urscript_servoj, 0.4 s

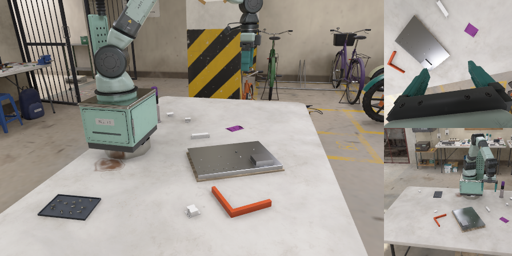R joints -21 29 1 89 0 62 26, 480 156 1099, 0 -1 -100, 7 100 -1, 94. Camera 550 -932 1271, -25 89 -37, 97 26 -2
servoj([-0.3641, 0.5083, 0.0112, 1.5497, -0.0068, 1.0831, 0.4534])
rq_move(0)

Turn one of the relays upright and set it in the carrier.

servoj([-0.5580, 0.4340, -0.0215, 1.7540, -0.0011, 0.9446, 0.8505])
rq_move(109)
